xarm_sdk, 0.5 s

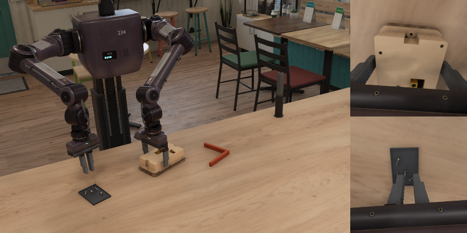R 585 -284 884, 10 3 -99, 35 -94 1, 15. L 509 8 802, -1 1 -100, -94 -35 0, 110. Base. Camera 1919 -507 1662, -84 36 -41, 42 91 -5
right.set_servo_cartesian([585.4, -283.8, 884.4, 179.6, -6.0, 20.3])
right.set_gripper_position(115)
left.set_servo_cartesian([508.6, 8.3, 802.2, 179.7, 0.4, -69.7])
left.set_gripper_position(849)
base.move(0.0, 0.0, 0.0)

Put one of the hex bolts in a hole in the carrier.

right.set_servo_cartesian([585.5, -283.8, 884.4, 179.6, -5.9, 20.2])
left.set_servo_cartesian([508.7, 8.7, 821.4, 179.8, 0.2, -69.7])
left.set_gripper_position(840)
base.move(0.0, 0.2, 0.0)
